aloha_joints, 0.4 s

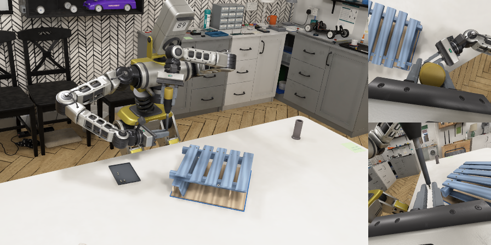R joints 45 79 -68 110 -9 56 -108, 360 -175 155, 4 100 -7, 100 -4 0, 12. L joints 112 -6 -76 87 -89 86 -129, 365 -172 301, 31 -31 -90, -71 -70 -1, 36. Torso joints 316. Base. Camera 1645 -1066 944, -72 55 -42, 58 81 7
[1.947, -0.106, -1.324, 1.523, -1.561, 1.504, -2.248, 0.33, 0.793, 1.375, -1.180, 1.920, -0.155, 0.979, -1.883, 0.11, 0.316, 0.000, 0.000, 0.000]

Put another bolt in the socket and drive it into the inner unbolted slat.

[1.958, -0.105, -1.313, 1.513, -1.551, 1.515, -2.252, 0.24, 0.789, 1.385, -1.178, 1.915, -0.150, 0.993, -1.890, 0.11, 0.316, 0.000, 0.000, 0.000]
